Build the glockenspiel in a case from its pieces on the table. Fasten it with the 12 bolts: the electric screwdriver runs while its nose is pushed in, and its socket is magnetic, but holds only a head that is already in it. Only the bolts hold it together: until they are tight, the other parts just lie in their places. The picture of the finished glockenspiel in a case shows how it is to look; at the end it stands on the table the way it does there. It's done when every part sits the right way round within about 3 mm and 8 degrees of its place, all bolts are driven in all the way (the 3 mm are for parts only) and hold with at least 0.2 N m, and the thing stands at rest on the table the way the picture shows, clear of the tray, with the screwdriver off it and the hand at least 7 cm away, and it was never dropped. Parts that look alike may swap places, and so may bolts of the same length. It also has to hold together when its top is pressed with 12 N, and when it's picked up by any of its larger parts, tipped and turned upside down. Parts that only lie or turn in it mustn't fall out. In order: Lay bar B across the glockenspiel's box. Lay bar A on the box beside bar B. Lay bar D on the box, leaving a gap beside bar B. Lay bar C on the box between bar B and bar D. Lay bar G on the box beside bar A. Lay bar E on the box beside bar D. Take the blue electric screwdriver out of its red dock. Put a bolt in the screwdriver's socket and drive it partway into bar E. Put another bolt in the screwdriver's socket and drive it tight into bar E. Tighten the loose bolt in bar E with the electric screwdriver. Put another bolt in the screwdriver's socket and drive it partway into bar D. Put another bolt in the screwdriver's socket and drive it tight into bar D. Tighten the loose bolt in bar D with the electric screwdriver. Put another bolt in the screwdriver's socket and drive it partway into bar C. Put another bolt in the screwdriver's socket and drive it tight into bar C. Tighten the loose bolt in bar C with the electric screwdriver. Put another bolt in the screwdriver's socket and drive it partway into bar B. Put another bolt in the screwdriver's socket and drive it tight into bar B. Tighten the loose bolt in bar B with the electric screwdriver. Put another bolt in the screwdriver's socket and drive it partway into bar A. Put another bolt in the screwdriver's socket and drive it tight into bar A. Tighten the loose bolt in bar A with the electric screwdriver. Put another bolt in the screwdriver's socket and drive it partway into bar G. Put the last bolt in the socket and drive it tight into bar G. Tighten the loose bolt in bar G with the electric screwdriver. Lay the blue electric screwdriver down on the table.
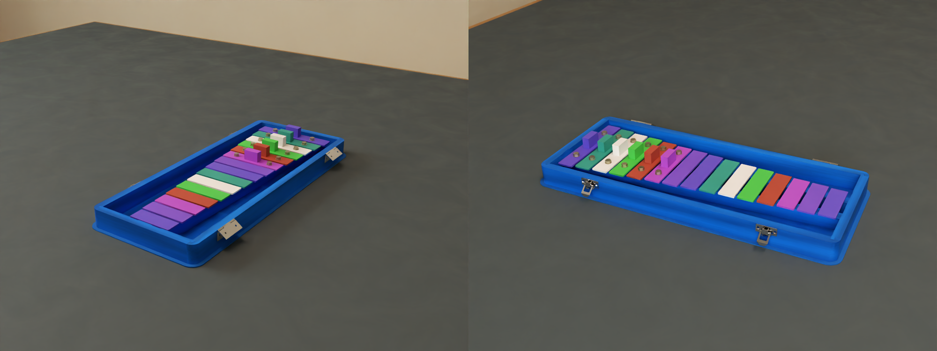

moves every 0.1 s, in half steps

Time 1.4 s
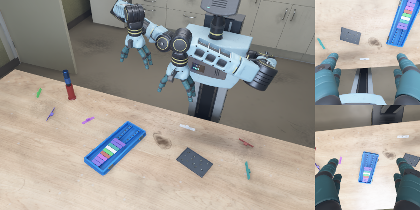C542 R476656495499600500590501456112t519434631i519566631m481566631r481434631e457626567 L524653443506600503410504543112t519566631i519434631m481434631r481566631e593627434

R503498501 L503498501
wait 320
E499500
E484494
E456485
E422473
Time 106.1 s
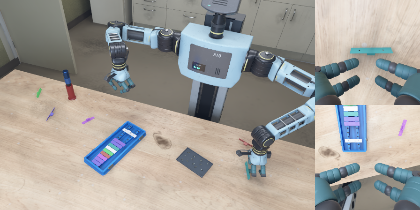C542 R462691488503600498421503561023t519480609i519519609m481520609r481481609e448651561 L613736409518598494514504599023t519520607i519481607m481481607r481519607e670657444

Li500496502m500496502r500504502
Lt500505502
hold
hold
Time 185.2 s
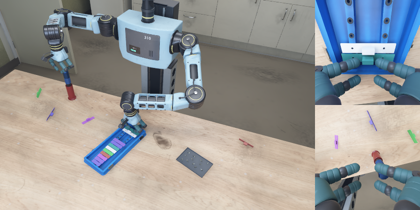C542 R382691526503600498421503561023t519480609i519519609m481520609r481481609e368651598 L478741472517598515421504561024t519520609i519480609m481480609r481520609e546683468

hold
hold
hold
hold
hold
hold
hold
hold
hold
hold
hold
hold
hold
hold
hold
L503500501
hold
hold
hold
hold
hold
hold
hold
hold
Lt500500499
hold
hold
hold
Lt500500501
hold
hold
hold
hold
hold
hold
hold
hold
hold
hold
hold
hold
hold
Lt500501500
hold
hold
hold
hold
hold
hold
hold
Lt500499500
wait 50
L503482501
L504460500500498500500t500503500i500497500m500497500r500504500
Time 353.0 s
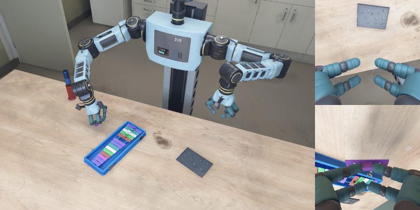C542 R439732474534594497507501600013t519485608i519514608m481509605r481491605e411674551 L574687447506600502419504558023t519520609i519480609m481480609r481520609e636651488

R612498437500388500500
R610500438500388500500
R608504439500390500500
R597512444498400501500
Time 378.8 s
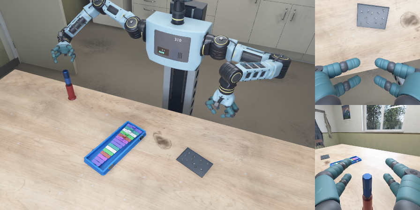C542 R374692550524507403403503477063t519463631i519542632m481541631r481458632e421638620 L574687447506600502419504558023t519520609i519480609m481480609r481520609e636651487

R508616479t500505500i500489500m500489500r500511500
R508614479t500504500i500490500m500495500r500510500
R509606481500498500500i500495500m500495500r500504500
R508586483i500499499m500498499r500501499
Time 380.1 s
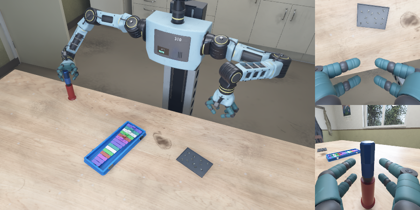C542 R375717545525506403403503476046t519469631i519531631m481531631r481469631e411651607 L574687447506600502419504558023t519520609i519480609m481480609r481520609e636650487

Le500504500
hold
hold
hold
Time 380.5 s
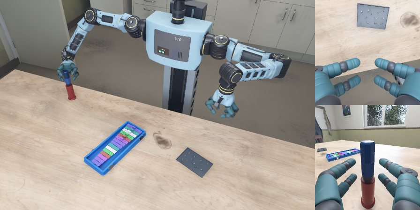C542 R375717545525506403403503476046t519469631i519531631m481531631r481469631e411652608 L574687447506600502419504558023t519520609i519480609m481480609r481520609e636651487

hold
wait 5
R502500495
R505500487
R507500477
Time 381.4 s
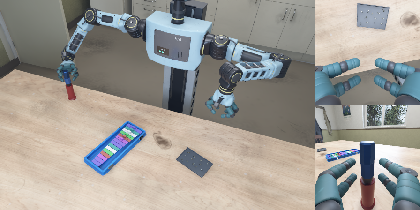C542 R375717543525506403403503476046t519469631i519531631m481531631r481469631e411652607 L574687447506600502419504558023t519520609i519480609m481480609r481520609e636651487

R508500474t500502500i500497500m500498500r500503500
R506500480t500512500i500488500m500488500r500512500
Rt500512500i500488500r500512500
R503500497t500512500i500488500m500488500r500512500
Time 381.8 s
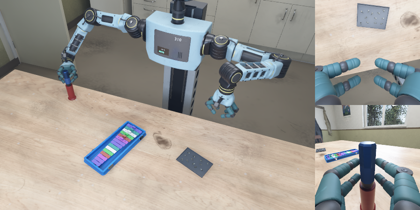C542 R376718540525506403403503476027t519479631i519522632m481522631r481478631e410652607 L574687447506600502419504558023t519520609i519480609m481480609r481520609e636651487

Rt500504499i500493498m500494499r500507498
Rt500514494i500477490m500479491r500522491
Rt500523488i500464479m500466481r500535480
Rt500526486i500461476m500462477r500539476
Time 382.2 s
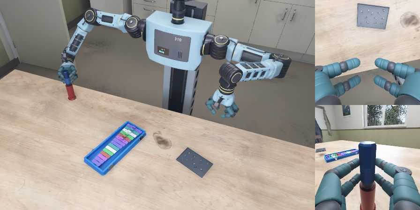C542 R376718540524506403403503476023t519480630i519520631m481520631r481480631e410652607 L574687447506600502419504558023t519520609i519480609m481480609r481520609e636651487

Rr500538477
Rt500525488
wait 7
Re494492487
hold
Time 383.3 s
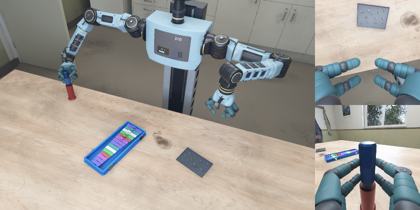C542 R376718540524506403403503476023t519481630i519520631m481520631r481480631e410652607 L574687447506600502419504558023t519520609i519480609m481480609r481520609e636650487

hold
R503490501
R501472502
R501448502
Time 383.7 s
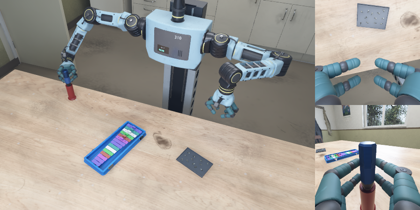C542 R376716540524507403403503476023t519481630i519520631m481520631r481481631e410650606 L574687447506600502419504558023t519520609i519480609m481480609r481520609e636649488

R501422502
R503406503
R503398503
R503396501
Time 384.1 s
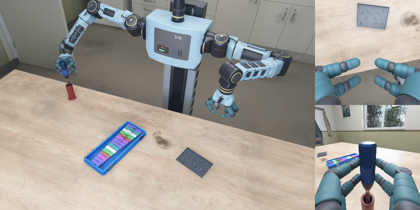C542 R376701540524507403403503476023t519481630i519520631m481520631r481481631e414642613 L574687447506600502419504558023t519520609i519480609m481480609r481520609e636648488

R503396501
R503406501500498500500
R503420503
R503442501
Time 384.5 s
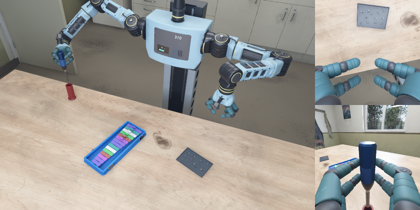C542 R376686540525507403403503475023t519481630i519520631m481520631r481481631e420635618 L574687447506600502419504558023t519520609i519480609m481480609r481520609e636649488

hold
hold
hold
hold
hold
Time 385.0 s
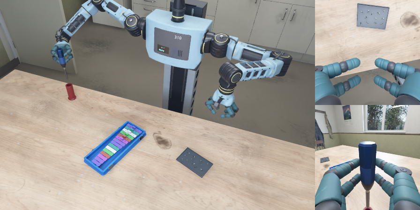C542 R376684540525507403403503475023t519481630i519520631m481520631r481481631e421633619 L574687447506600502419504558023t519520609i519480609m481480609r481520609e636649488

Re492478482
hold
hold
hold
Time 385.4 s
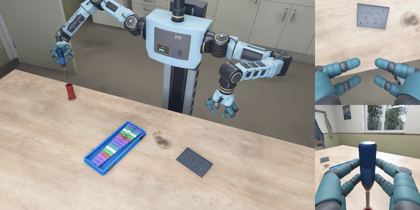C542 R376684540525507403403503475023t519481630i519520631m481520631r481481631e420631617 L574687447506600502419504558023t519520609i519480609m481480609r481520609e636648488

hold
hold
hold
hold
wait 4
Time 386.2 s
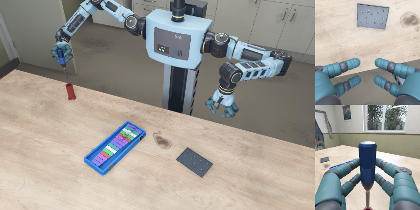C542 R376684540525507403403503475023t519481630i519520631m481520631r481481631e419630617 L574687447506600502419504558023t519520609i519480609m481480609r481520609e636648488

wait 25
B501501500
B504509500
B510523500
B516536500
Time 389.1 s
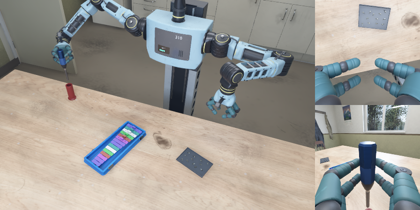C542 R378685538525506403403503475023t519481630i519520631m481520631r481481631e423630613 L576686444507600501419505558023t519520609i519480609m481480609r481520609e639648484

B520545501
B522548501
B521545500
B517537500
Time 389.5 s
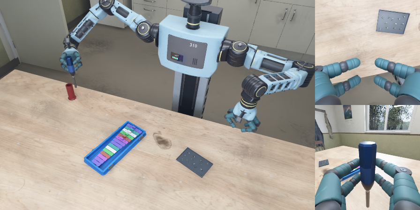C542 R395683518525507403403503475023t519481630i519520631m481520631r481481631e437630596 L593688426506600502419503558023t519520609i519480609m481480609r481520609e654648468

B511525500
B505511500
hold
hold
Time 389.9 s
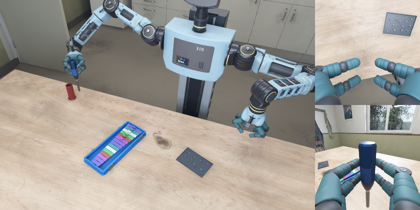C542 R399684514525507403403503475023t519481630i519520631m481520631r481481631e442630591 L597687421506600502419504558023t519520609i519480609m481480609r481520609e659648462

hold
hold
hold
hold
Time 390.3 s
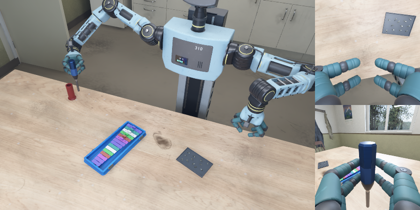C542 R398684514525507403403503475023t519481630i519520631m481520631r481481631e442630591 L597687421506600502419504558023t519520609i519480609m481480609r481520609e658648462

hold
hold
hold
hold
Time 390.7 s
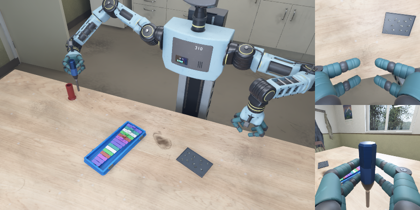C542 R398684514525507403403503475023t519481630i519520631m481520631r481481631e442630591 L597687421506600502419504558023t519520609i519480609m481480609r481520609e658648462

hold
hold
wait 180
R502498490499500503500
R498500461494502507500
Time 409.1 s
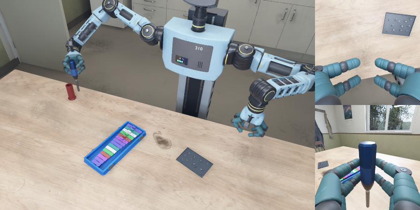C542 R398684513525507403403503475023t519481630i519520631m481520631r481481631e442631591 L597687421506600502419504558023t519520609i519480609m481480609r481520609e658648462

R494500430492504512500
R495500403490506516500
R497498387488508517500
R501498374486510517500
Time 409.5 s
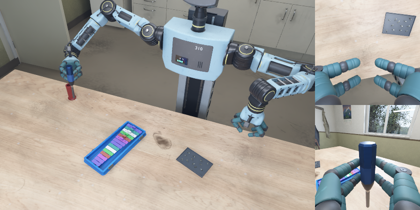C542 R397685499522504403403494477023t519481630i519520631m481520631r481481631e438635588 L597687421506600502419504558023t519520609i519480609m481480609r481520609e658648462

R504496366484512518500
R511494361485514516500
R514490359486516513500
R522488360488516512500
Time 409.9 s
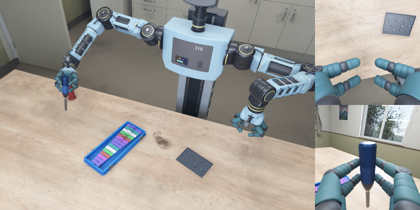C542 R397684476516497401402484485023t519481630i519520631m481520631r481481631e433644581 L597687421506600502419504558023t519520609i519480609m481480609r481520609e658648462

R527488367489518509500
R532488373492518506500
R533486381493518503500
R537486393496518500500
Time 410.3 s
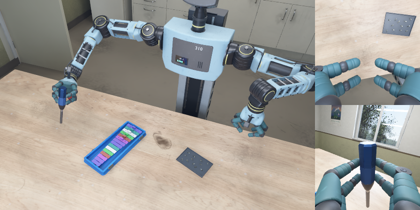C542 R400683454506492401402479495023t519481630i519520631m481520631r481481631e429652572 L597687421506600502419504558023t519520609i519480609m481480609r481520609e658648462

R537484404499516498500
R538486414503514497500
R538486425504512494500
R535488438506510493500
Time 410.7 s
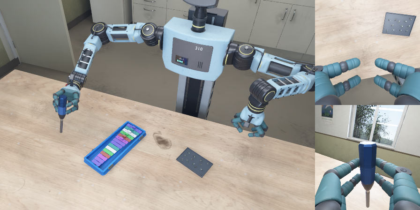C542 R406681439498492400402481504023t519481630i519520631m481520631r481481631e427657564 L597687421506600502419504558023t519520609i519480609m481480609r481520609e658648462

R534490449507508492500
R531492462507506492500
R528492470507504492500
R523492478506502493500
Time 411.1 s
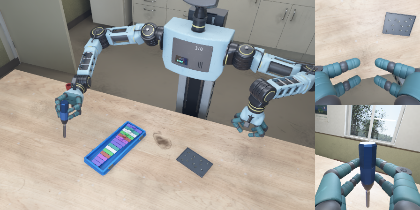C542 R410680431494497400401485507023t519481630i519520631m481520631r481481631e427660560 L597687421506600502419504558023t519520609i519480609m481480609r481520609e658648462

R521494484504500494500
R512496492503500497500
R507496497
hold
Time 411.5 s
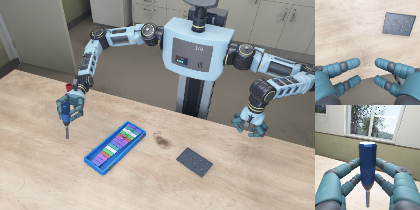C542 R413680429493499400401488507023t519481630i519520631m481520631r481481631e427661559 L597687421506600502419504558023t519520609i519480609m481480609r481520609e658648462

hold
hold
Re510538502
hold
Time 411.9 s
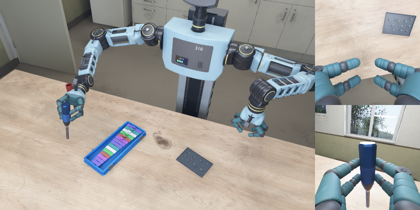C542 R413679429494499400401488506023t519481630i519520631m481520631r481481631e427662558 L597687421506600502419504558023t519520609i519480609m481480609r481520609e659648462

hold
hold
hold
Re502514499
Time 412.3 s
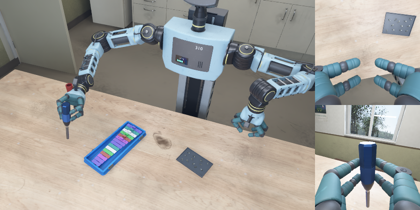C542 R413680429493500400401488507023t519481630i519520631m481520631r481481631e428666559 L597687421506600502419504558023t519520609i519480609m481480609r481520609e659648462

Re506528499
Re512540501
Re515548500
hold
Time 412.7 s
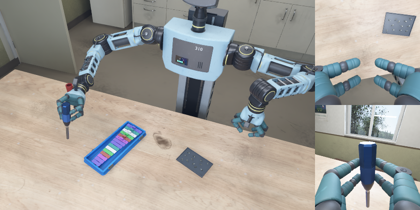C542 R413680429494500400401488506023t519481630i519520631m481520631r481481631e429671559 L597687421506600502419504558023t519520609i519480609m481480609r481520609e658648462

Re513532499
hold
hold
hold
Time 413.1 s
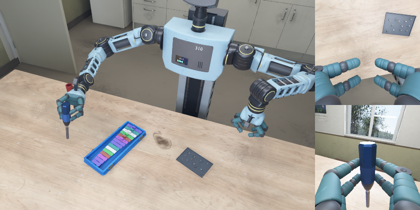C542 R413679429494499400401488506023t519481630i519520631m481520631r481481631e431674559 L597687421506600502419504558023t519520609i519480609m481480609r481520609e658648462

hold
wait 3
R505502502502498499500
R512514503508494498500
R521528503515488500500
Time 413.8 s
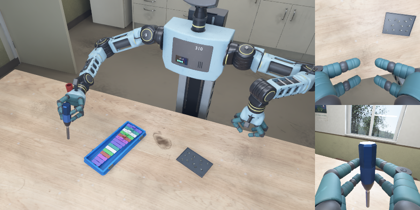C542 R414681429495501400401488505023t519481630i519520631m481520631r481481631e431675559 L597687421506600502419504558023t519520609i519480609m481480609r481520609e659648462

R530540504522484499500
R535546504526482499500
R534544506526482499500
R528536507522486499500
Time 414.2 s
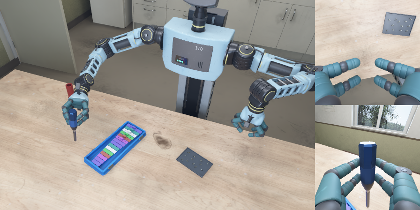C542 R419688430504514401401489494023t519481630i519520631m481520631r481481631e431675559 L597687421506600502419504558023t519520609i519480609m481480609r481520609e659648462

R519522507
R509508505506496499500
hold
hold
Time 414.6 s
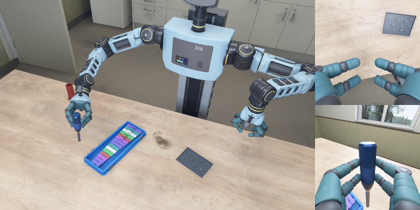C542 R421691431508520402401490490023t519481630i519520631m481520631r481481631e431675559 L597687421506600502419504558023t519520609i519480609m481480609r481520609e659648462

hold
Re512528497
hold
hold
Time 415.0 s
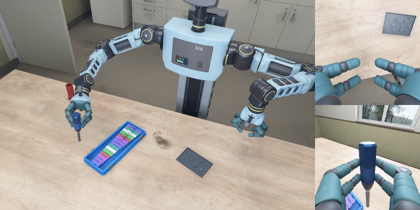C542 R421691431508520402401490490023t519481630i519520631m481520631r481481631e432677559 L597687421506600502419504558023t519520609i519480609m481480609r481520609e659648462

R502498504500500500500
R502498504
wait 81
R503498503501500497500 L499494503
R510498502504498489500 L491480504500502500500
